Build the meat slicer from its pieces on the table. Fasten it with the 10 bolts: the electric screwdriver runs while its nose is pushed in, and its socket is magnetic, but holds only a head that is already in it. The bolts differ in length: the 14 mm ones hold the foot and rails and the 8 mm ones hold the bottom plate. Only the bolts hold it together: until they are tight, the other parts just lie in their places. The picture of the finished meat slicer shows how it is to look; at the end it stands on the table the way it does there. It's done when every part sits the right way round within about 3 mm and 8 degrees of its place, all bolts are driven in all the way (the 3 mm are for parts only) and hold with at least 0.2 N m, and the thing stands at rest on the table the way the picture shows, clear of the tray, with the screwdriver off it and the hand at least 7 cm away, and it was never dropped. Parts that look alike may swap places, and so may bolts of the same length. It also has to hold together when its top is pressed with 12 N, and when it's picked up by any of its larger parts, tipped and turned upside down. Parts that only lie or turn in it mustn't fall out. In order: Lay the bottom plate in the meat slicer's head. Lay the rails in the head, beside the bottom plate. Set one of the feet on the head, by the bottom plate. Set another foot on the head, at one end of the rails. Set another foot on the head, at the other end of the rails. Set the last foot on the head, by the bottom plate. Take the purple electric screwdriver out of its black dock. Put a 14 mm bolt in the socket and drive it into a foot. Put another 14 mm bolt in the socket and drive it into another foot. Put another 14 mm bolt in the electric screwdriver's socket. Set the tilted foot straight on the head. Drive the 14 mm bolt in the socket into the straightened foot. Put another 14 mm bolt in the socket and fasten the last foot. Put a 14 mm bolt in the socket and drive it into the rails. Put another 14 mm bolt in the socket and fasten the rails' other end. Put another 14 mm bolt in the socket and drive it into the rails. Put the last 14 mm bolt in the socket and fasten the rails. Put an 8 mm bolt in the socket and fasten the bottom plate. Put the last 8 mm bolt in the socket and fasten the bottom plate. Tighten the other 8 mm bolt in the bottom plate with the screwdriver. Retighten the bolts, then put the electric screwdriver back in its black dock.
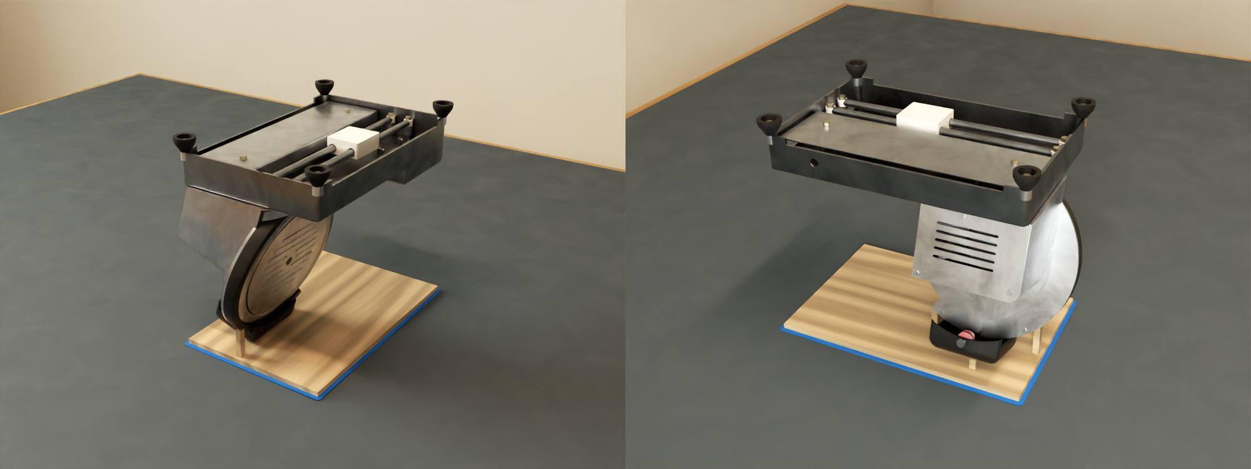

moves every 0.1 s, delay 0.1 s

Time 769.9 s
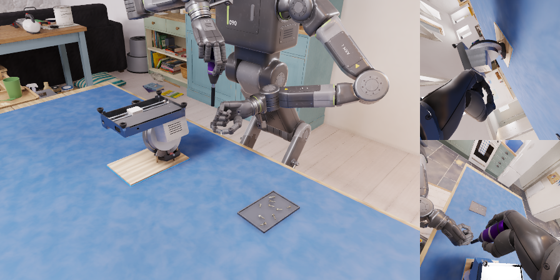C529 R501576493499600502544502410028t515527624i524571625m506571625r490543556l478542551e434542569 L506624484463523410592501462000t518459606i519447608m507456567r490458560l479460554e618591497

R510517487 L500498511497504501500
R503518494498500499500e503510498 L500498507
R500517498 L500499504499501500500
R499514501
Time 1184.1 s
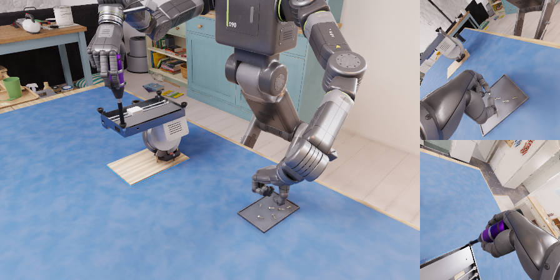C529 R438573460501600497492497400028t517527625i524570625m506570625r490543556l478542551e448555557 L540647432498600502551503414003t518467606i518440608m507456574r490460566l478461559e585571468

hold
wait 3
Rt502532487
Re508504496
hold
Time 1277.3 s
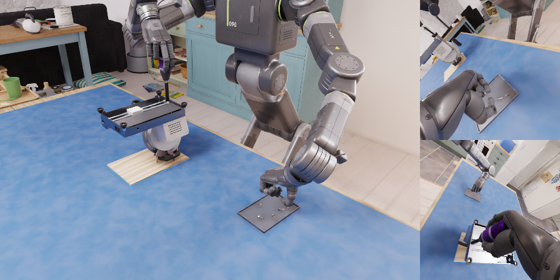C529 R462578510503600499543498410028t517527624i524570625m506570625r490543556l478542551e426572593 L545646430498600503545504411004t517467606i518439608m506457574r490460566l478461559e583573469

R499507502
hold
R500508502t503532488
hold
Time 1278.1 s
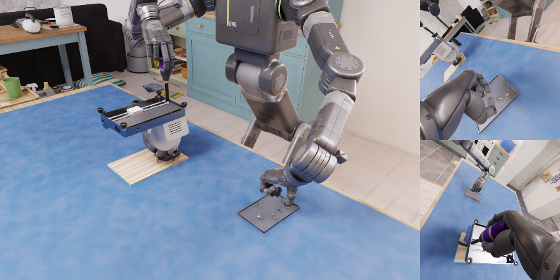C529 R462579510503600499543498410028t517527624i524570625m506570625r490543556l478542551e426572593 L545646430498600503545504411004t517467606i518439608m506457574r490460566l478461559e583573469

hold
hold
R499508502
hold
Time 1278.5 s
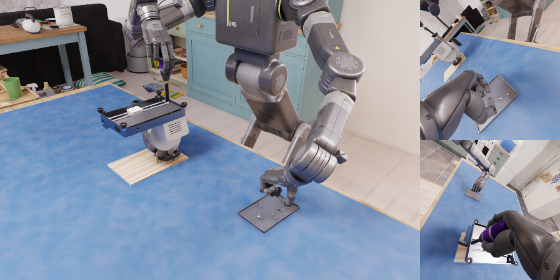C529 R462579510503600499543498410028t517527624i524570625m506570625r490543556l478542551e426572593 L545646430498600503545504411004t517467606i518439608m506457574r490460566l478461559e583573469

hold
hold
hold
hold
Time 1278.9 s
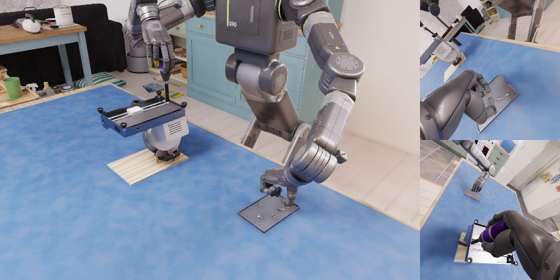C529 R462579510503600499543498410028t517527624i524570625m506570625r490543556l478542551e426572593 L545646430498600503545504411004t517467606i518439608m506457574r490460566l478461559e583573469

hold
R500508502
hold
hold
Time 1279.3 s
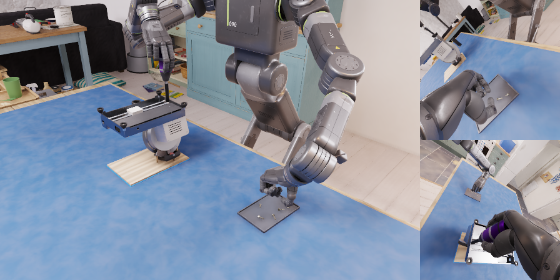C529 R462579510503600499543498410028t517527624i524570625m506570625r490543556l478542551e426572594 L545646430498600503545504411004t517467606i518439608m506457574r490460566l478461559e583573469

hold
hold
hold
R499508502
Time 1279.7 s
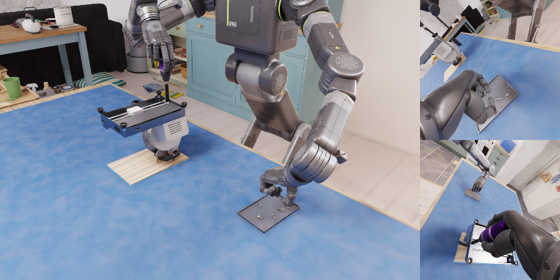C529 R462579510503600499543498410028t517527624i524570625m506570625r490543556l478542551e426572594 L545646430498600503545504411004t517467606i518439608m506457574r490460566l478461559e583573469

hold
hold
hold
hold
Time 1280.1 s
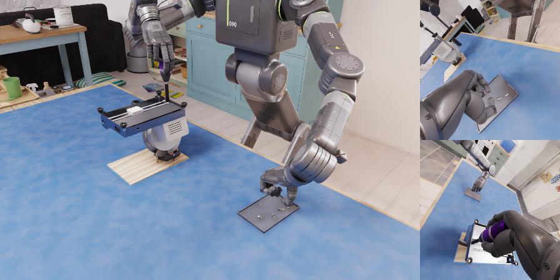C529 R462579510503600499543498410028t517527624i524570625m506570625r490543556l478542551e426572594 L545646430498600503545504411004t517467606i518439608m506457574r490460566l478461559e583573469

R500508502
hold
hold
hold
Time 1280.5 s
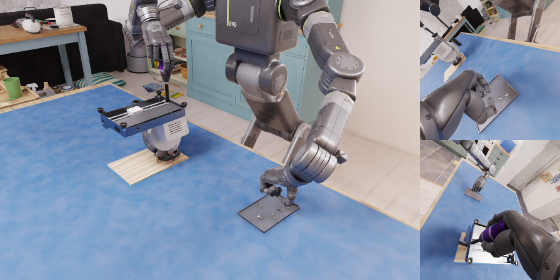C529 R462580510503600499543498410028t517527624i524570625m506570625r490543556l478542551e426572594 L545646430498600503545504411004t517467606i518439608m506457574r490460566l478461559e583573469

R499508502
hold
R499508502t503532487
Rt511532487m499482493
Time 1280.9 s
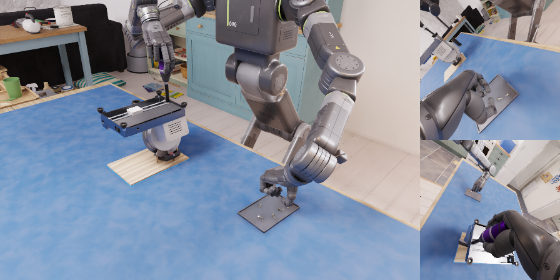C529 R462580511503600499544498410028t510527624i525569624m507571625r490543556l478542551e426572594 L545646430498600503545504411004t517467606i518439608m506457574r490460566l478461559e583573469

Rt511532487
Ri497485496
R500508502t505532488
Rt502532488m500485495
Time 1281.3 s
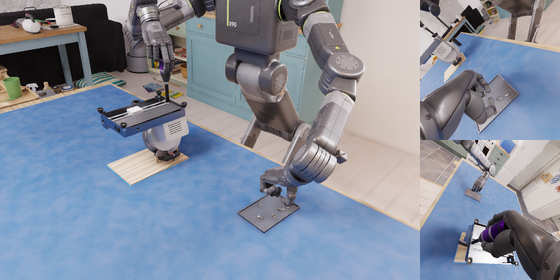C529 R462580510503600499543498410028t519527624i524570625m506569624r490543556l478542551e426572594 L545646430498600503545504411004t517467606i518439608m506457574r490460566l478461559e583573469

hold
Re503507501
hold
R500508502501500500500
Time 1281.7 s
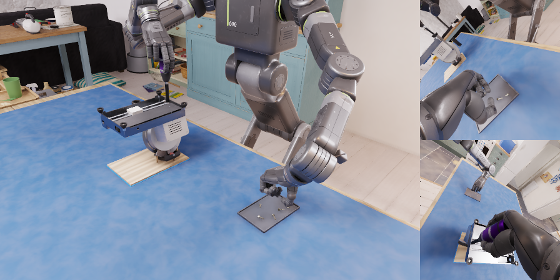C529 R462580510502600499543498410028t519527624i523570625m506569624r490543556l478542551e426573594 L545646430498600503545504411004t517467606i518439608m506457574r490460566l478461559e583573469

Rt501532488
hold
hold
hold
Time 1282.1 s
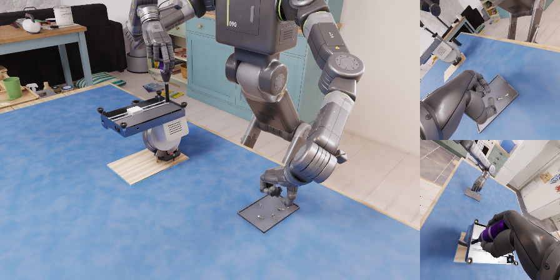C529 R462580510502600499543498410028t519527624i523570625m506569624r490543556l478542551e427573594 L545646430498600503545504411004t517467606i518439608m506457574r490460566l478461559e583573469

Rt501532488
hold
Rt500532488
hold
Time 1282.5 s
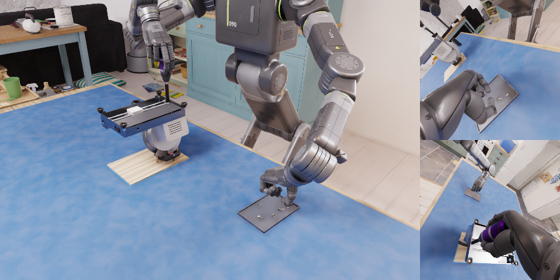C529 R462580510502600499543498410028t519527624i523570625m506569624r490543556l478542551e427573594 L545646430498600503545504411004t517467606i518439608m506457574r490460566l478461559e583573469

hold
hold
hold
hold
hold
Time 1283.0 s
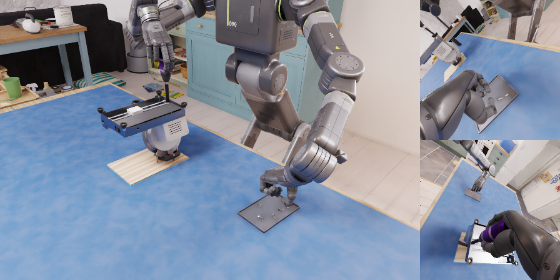C529 R462580510502600499543498410028t517527624i523570625m506570624r490543556l478542551e427573594 L545646430498600503545504411004t517467606i518439608m506457574r490460566l478461559e583573469

hold
Rt500524492i498488497m500489496
Rt499518495i499492498m500492498
Rt499513497i499494499m500494499
Rt499510498i499495499m500495499
R499508502501500499500t499508498i499497499m500496499
Rt499507499i499498500m500497500
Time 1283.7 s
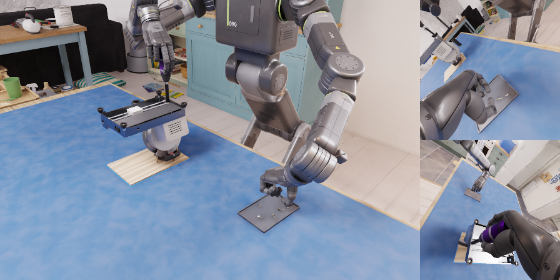C529 R462580510503600499543498410029t517526624i523571625m506570625r490543556l478542551e427573594 L545646430498600503545504411004t517467606i518439608m506457574r490460566l478461559e583573469

Rt499506499m500498500r500500501l500499501
R500508502t499505499i500499500r500499502
R500508502502500500500i500499500m501498500r500499502l501499502
Rt499505499m501499500r500499502l501499502
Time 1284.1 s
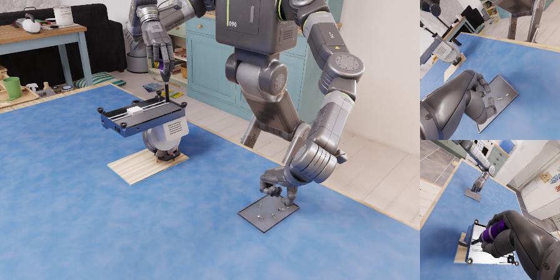C529 R462580510503600499543497410030t517525624i523571625m506570625r490542557l478541552e427573594 L545646430498600503545504411004t517467606i518439608m506457574r490460566l478461559e583573469

Rt499504499r500499502l501499502
Ri500499500r500499502l500499502
Rm500498500r500500502
hold
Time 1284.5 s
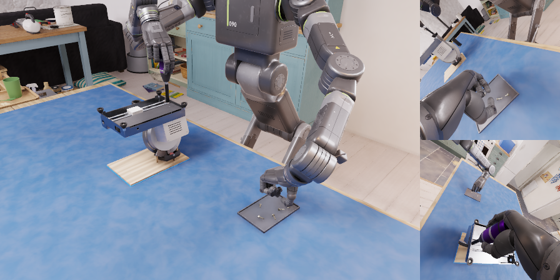C529 R462580510503600499543498410031t516525624i524572625m507571625r490541560l478540555e427573593 L545646430498600503545504411004t517467606i518439608m506457574r490460566l478461559e583573469

Rr500500501l500500501
Rt500512498i499496500m500495499
Rt502523494i499490498m499489497l501500500
Rt503534488i498484496m499484494r500501498l501501498
Rt503534487m499484494
Ri498484496m500484494r500501497l500501498
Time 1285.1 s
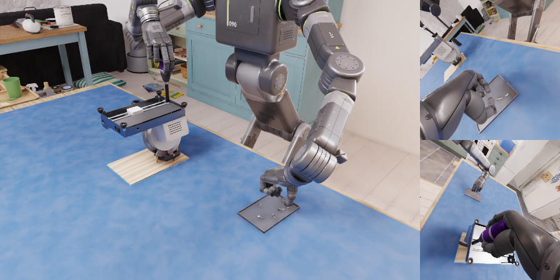C529 R462580510503600499543498410028t516527624i523570625m506570625r490542560l479540554e427573594 L545646430498600503545504411004t517467606i518439608m506457574r490460566l478461559e583573469

Rr500501497l500500498
Rl500500498
Rr500501498l500501498
hold
hold
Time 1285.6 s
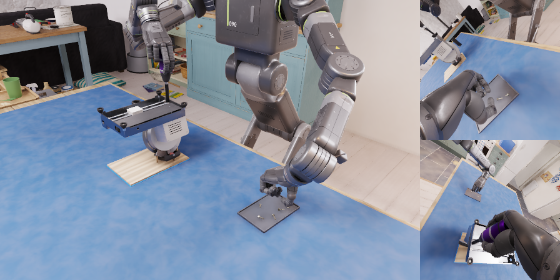C529 R462580510503600499543498410028t516527624i523570625m506570625r490543557l478542551e427573593 L545646430498600503545504411004t517467606i518439608m506457574r490460566l478461559e583573469

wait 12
R500507502
R500505502
R500503502
R500501502
R500496502
R500491503
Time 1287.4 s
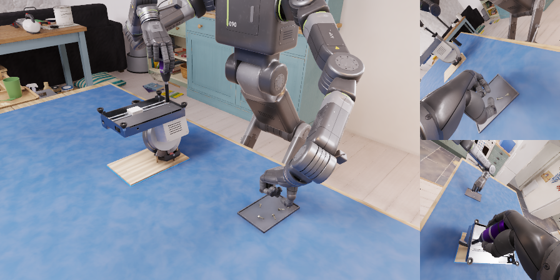C529 R462579510503600500543498410028t516527624i523571625m506570625r490543556l478542551e427573593 L545646430498600503545504411004t517467606i518439608m506457574r490460566l478461559e583573469

R500486503i499484495
R500482502
R501483502t503533487
R501490502
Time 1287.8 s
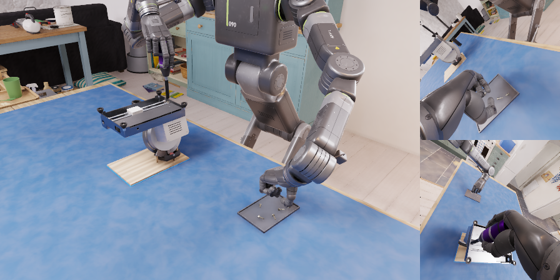C529 R462575511503600500543499410028t516527624i524570625m506570625r490543556l478542551e426571592 L544646430498600503545504411004t517467606i518439608m506457574r490460566l478461559e584573469

R500495501m499483493
Rt504533487
hold
R500498502
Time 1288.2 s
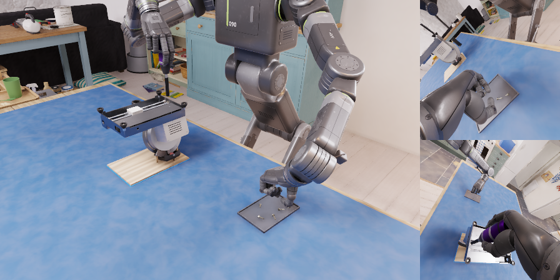C529 R462573511503600501543499410028t517527624i524570625m505570625r490543556l478542551e426569591 L545646430498600503545504411004t517467606i518439608m506457574r490460566l478461559e584573469

Rt503533487
hold
hold
hold
Rt502533487
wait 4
Ri497484495
hold
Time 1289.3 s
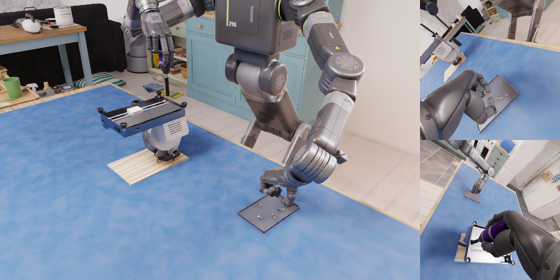C529 R462573511503600501543499410028t517527625i524571625m505570625r490543556l478542551e426569591 L545646430498600503545504411004t517467606i518439608m506457574r490460566l478461559e584573469

hold
hold
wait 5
Rt501533487
hold
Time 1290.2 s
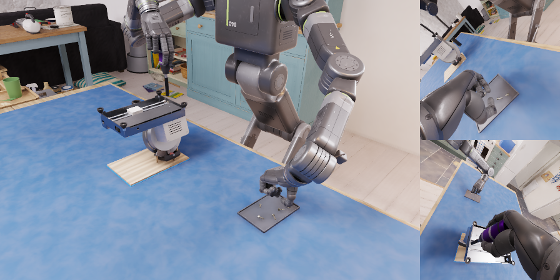C529 R462573511503600501543499410028t517527624i523571625m505570625r490543556l478542551e426569591 L545646430498600503545504411004t517467606i518439608m506457574r490460566l478461559e584573469

hold
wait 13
Rm501484493
hold
hold
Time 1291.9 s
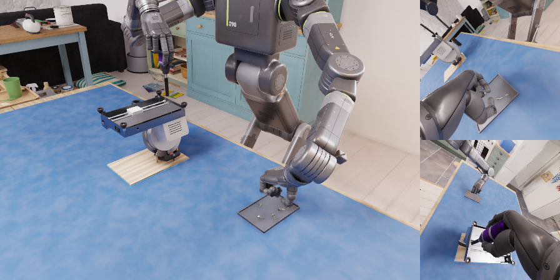C529 R462573511503600501543499410028t516527624i523571625m505570625r490543556l478542551e426569591 L545646430498600503545504411004t517467606i518439608m506457574r490460566l478461559e584573469

hold
hold
hold
Rt502532487
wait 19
Rt503532487
hold
hold
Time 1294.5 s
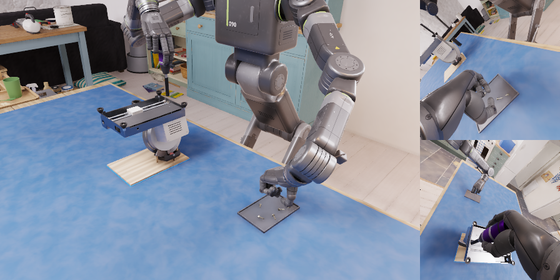C529 R462573511503600501543499410028t517527624i523571625m506570625r490543556l478542551e426569591 L545647430498600503545504411004t517467606i518439608m506457574r490460566l478461559e584573469

hold
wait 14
Rm499483493
hold
hold
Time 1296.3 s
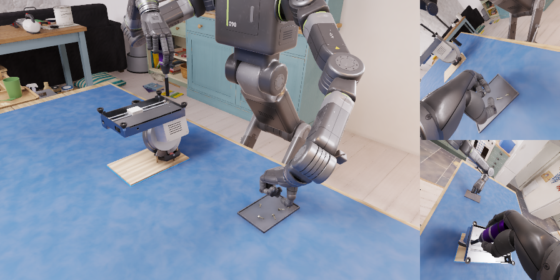C529 R462573511503600500543499410028t517527624i523571625m506570625r490543556l478542551e426569591 L545647430498600503545504411004t517467606i518439608m506457574r490460566l478461559e584573469

hold
Ri499483495
hold
Rt502532487
hold
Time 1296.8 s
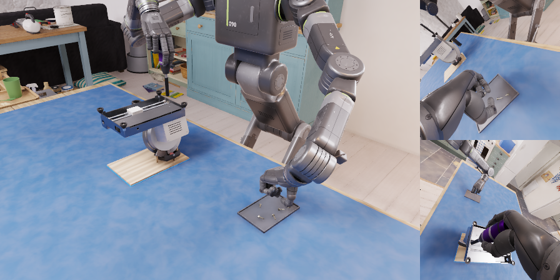C529 R462573511503600501543499410028t517527624i524571625m505570625r490543556l478542551e426569591 L545647430498600503545504411004t517467606i518439608m506457574r490460566l478461559e584573469

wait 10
Rt502532488
hold
hold
L500499501
L501502501500499500500
L502505502500498500500
L502509503500498500500
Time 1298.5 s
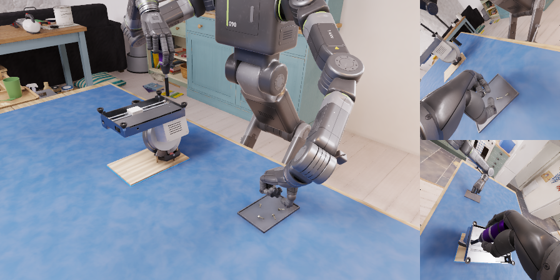C529 R462573511503600500543499410028t517527625i524570625m505570625r490543556l478542551e426569591 L545647430498600503545504411004t517467606i518439608m506457574r490460566l478461559e583573469

L502512502500498500500
L502513502500498500500
L503511502499498500500
L502509502
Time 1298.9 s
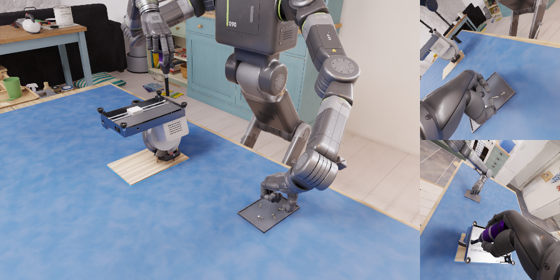C529 R462573511503600500543499410028t517527625i524570625m505570625r490543556l478542551e426569591 L546652430498600503548504412004t517467606i518439608m506457574r490460566l478461559e581575470

L501506501
L499504501500500500500
L500503501
L500502502
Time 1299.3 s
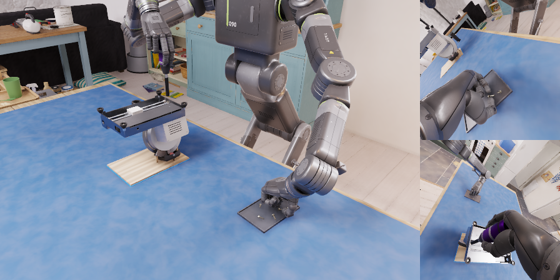C529 R462573511503600500543499410028t517527625i524570625m505570625r490543556l478542551e426569591 L546655430497600503549504413004t517467606i518439608m506457574r490460566l478461559e579576470

L501502502
hold
L500502502
L500502502t501501501i500501500
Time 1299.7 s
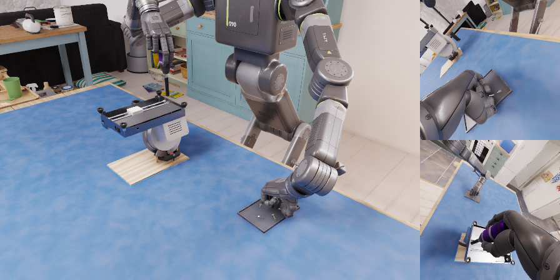C529 R462573511503600500543499410028t517527625i524570625m505570625r490543556l478542551e426569591 L546656430498600503549503413003t517466606i518439608m506457574r490460566l478461559e578577470

Lt501500500i500502499
Lt500497500i500504498m500500498r500500498l501500499
Lt500495499i501506497m500500497r500500497l501500497
Lm500500497r500500497
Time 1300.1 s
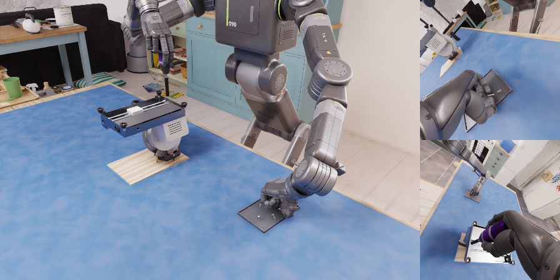C529 R462573511503600501543499410028t517527625i524570625m505570625r490543556l478542551e426569591 L546656430498600502549503413001t518465605i518441607m506457574r490460566l479461559e577577470

Li500503499m500500497r500500497l500500497
Lt500498500i500502500m500500497r500500497l500500498
Lm500500497r500500497l500500498
Lt500498500i500502500m500500497r500500497l500499498
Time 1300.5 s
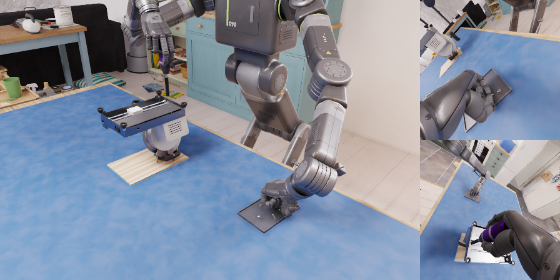C529 R462573511503600500543499410028t517527625i524570625m505570625r490543556l478542551e426569591 L546656430498600502549503413000t518461604i519445606m506457569r490460562l479461556e577577470

Lt501497500i501503500m500500497l500499498
Ri497483495 Lt500498500i500502500m500500497r500499497l500499498
Lt500497499i500503499m500500497l500499498
Lm500499498
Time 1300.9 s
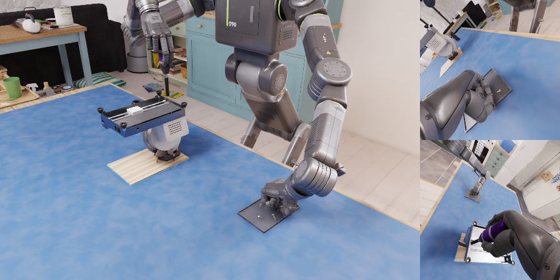C529 R462573511503600500543499410028t517527625i524571625m505570625r490543556l478542551e426569591 L546656430498600503549504413000t518460605i519447606m506457565r490460559l479460553e577577470

Lt501496499i501504499r500499499l500499499
Lm500499499l500499499
Lm500499499r499499499
Li500504498r499499499
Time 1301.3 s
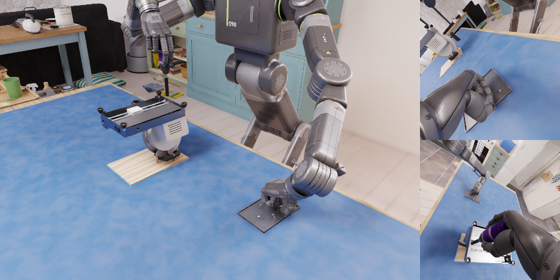C529 R462573511503600500543499410028t517527625i523571625m505570625r490543556l478542551e426569591 L546656430498600503549504413000t518460605i519447607m506456563r490459557l478458551e577577470

hold
Rt501532488 Lr500499499
Lt500498499i500502499m500500501r500499501l500501501
Lm500501502r500500502l501501502
